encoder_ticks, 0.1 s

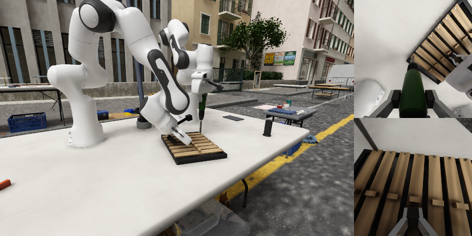R joints 8 33 33 131 137 20 1, 417 6 40, 18 70 -69, 97 -25 1, 0. L joints -9 -32 45 160 29 48 28, 363 173 223, 0 0 -100, 31 -95 0, 38. Camera 1008 -524 355, -76 61 -25, 62 78 2
2140,2420,2421,3542,3606,2274,2057,0,1940,1684,2559,3867,2384,2592,2362,38

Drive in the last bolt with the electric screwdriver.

2143,2426,2418,3539,3607,2273,2054,0,1939,1690,2561,3869,2385,2585,2361,28
